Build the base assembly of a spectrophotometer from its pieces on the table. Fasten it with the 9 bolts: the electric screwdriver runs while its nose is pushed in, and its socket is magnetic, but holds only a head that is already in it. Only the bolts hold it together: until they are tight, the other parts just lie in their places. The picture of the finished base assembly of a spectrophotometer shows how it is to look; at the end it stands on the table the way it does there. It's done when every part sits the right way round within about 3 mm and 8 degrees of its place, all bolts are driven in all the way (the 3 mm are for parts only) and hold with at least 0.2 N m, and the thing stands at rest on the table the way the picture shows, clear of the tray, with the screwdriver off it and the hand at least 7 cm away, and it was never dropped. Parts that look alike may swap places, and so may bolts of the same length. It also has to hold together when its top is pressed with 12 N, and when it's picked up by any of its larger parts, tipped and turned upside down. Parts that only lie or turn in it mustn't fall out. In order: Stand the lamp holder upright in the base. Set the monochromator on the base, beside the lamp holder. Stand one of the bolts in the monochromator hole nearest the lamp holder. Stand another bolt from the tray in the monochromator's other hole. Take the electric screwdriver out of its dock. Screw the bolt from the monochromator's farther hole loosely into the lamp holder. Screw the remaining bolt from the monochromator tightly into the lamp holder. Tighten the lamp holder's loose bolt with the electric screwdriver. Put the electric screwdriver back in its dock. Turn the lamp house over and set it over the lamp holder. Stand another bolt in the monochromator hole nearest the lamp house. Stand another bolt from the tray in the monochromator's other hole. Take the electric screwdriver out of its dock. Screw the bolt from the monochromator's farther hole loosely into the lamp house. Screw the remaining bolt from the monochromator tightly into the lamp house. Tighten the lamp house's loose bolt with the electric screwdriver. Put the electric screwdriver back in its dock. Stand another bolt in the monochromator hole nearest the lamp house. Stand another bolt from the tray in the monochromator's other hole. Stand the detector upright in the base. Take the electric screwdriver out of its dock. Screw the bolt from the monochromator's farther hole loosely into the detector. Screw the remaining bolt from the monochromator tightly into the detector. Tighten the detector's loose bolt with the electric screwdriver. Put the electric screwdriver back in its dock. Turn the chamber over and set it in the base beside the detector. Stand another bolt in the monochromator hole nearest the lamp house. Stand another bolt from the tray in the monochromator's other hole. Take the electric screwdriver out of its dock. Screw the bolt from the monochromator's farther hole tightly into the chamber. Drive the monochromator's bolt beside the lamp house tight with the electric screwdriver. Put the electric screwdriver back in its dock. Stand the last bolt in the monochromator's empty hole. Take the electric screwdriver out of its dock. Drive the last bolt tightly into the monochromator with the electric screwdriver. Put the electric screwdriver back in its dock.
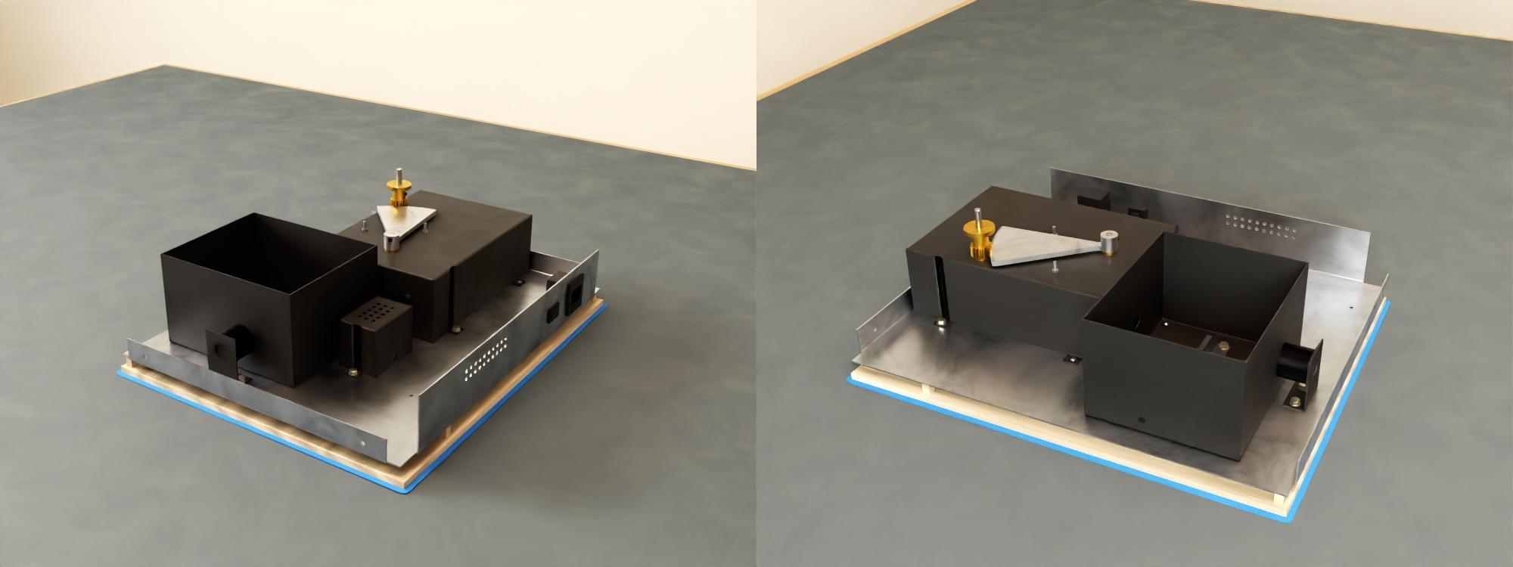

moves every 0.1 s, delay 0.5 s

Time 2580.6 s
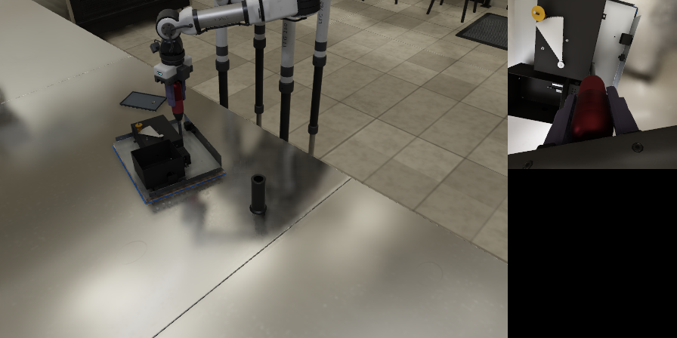C540 R444673528497600500554502584035e533603546

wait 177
R501498500
R502496499
R506493496
R512489491
R518485483
R523482475
R527480471
R528480469500500499500
R528481469
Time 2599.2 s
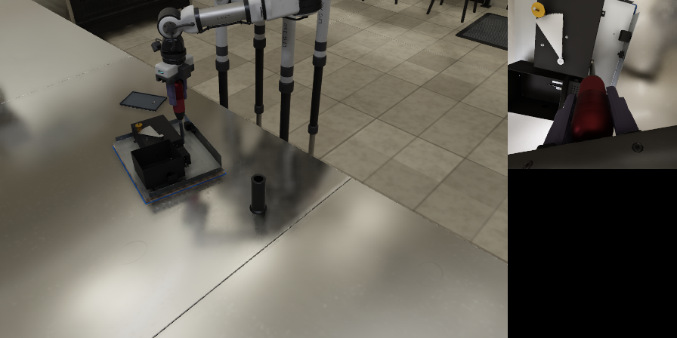C540 R445671527497600500554502584035e534602547

R527483468
R526485468500500500500
R527486468
R528487468
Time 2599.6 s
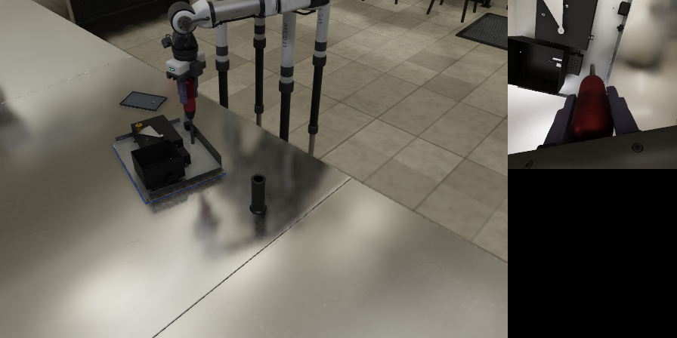C540 R456664516497600500554501584035e540600552

R528487467
R528488467
R528489468500500499500
R528491468
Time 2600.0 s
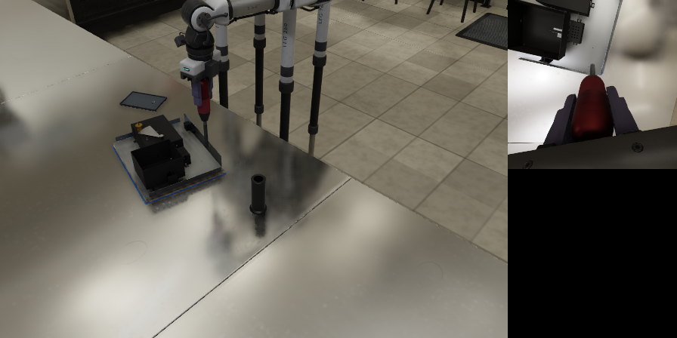C540 R468657502498600501554501584035e542599555

R528492468
R528493468
R528493468
R526494470
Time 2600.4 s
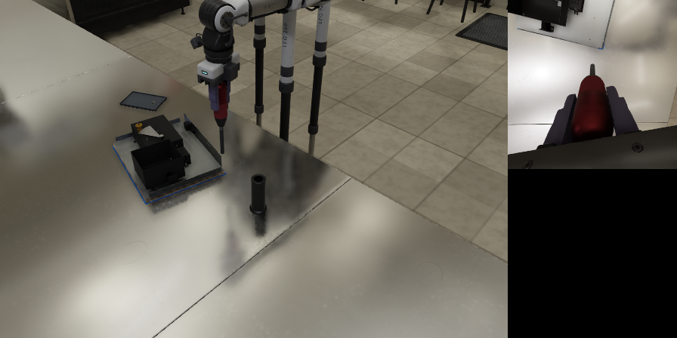C540 R481652488498600501554501584035e542598555

R524496473
R519497479
R512498486
R506499493
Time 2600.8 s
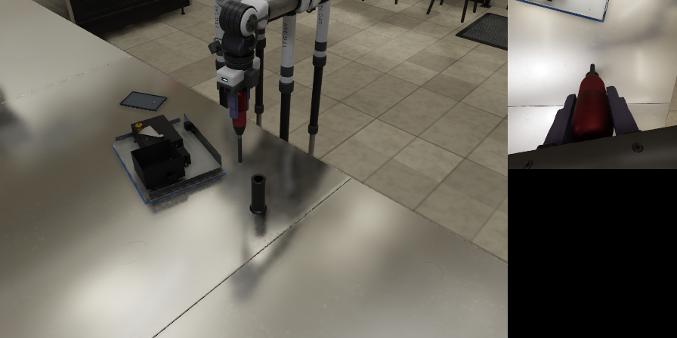C540 R492649476498600501554500584035e539599552

R502499497
hold
hold
hold
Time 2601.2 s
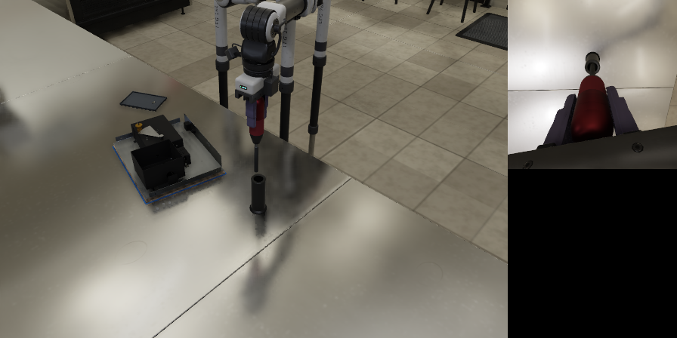C540 R503647463498600501554500584035e535600548

hold
hold
hold
hold
hold
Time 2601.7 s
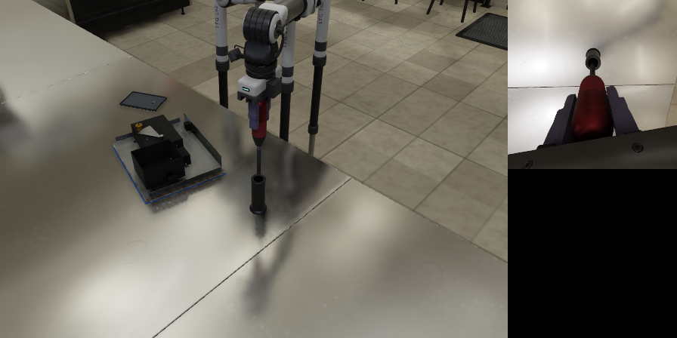C540 R504647462499600501554500584035e533600547

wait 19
R500500501
R500501501
R500505501
R500510501
R500517501
R500523501
R500529501
R500533501
R500532501
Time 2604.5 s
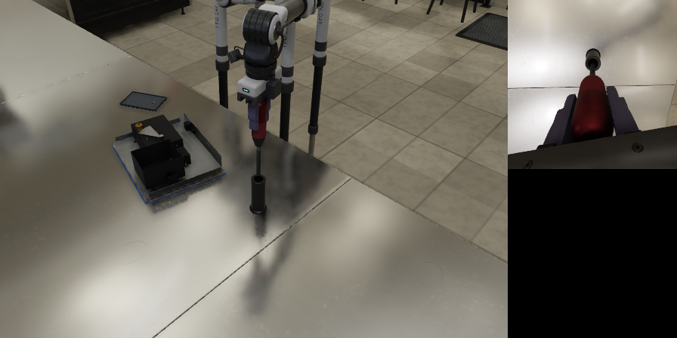C540 R504649462499600501554500584035e534600547

R499527500
R499521500
R499514500
R500509500
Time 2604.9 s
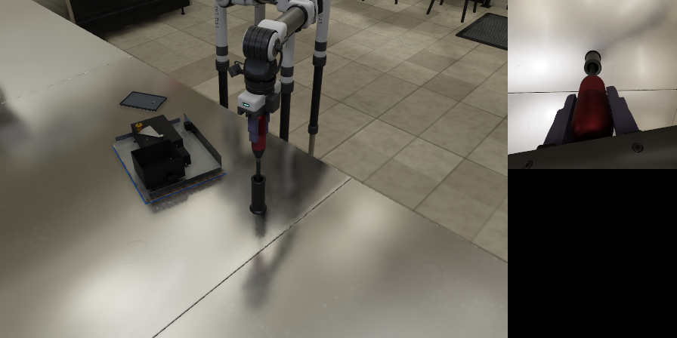C540 R504657462499600501554500584035e535605547

R500505500
R500502500
hold
hold
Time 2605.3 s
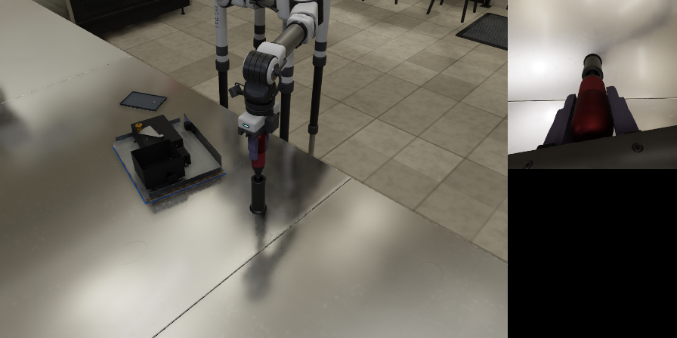C540 R504672463499600501554500584035e536611547

hold
hold
hold
hold
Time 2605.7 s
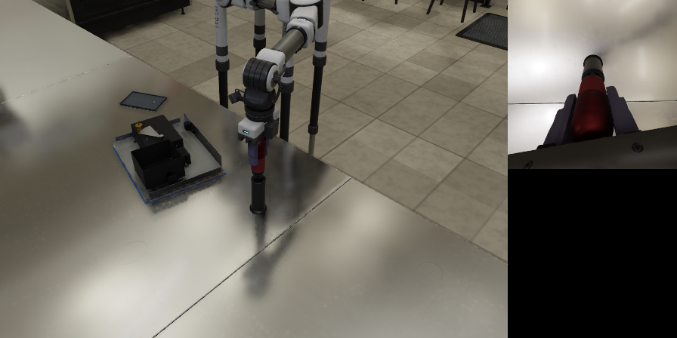C540 R504675463499600501554500584035e536613547

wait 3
R500502501
R501505501
R501507500
R500507500e499508499
R499507500
R499505500
R500499500
hold
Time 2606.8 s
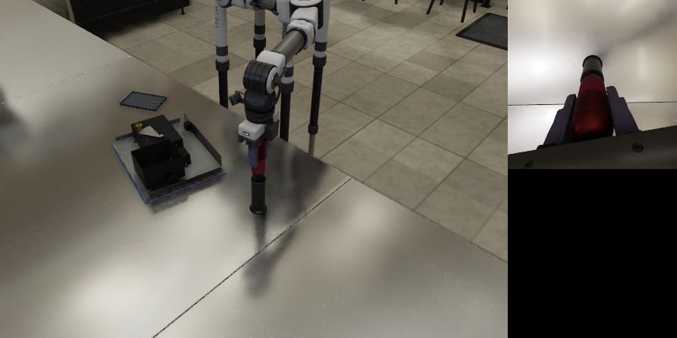C540 R504677463499600501554500584035e537614547

hold
hold
hold
hold
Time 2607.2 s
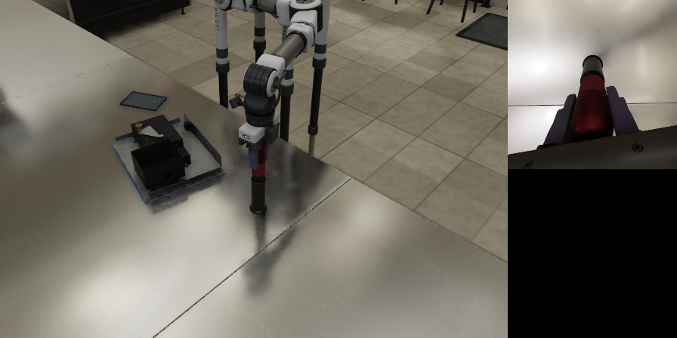C540 R504678462499600500554500584035e536616547

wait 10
R500501500
hold
R500502500
hold
hold
hold
hold
hold
hold
hold
hold
R500503500500500500525
hold
hold
hold
hold
R500501500
hold
hold
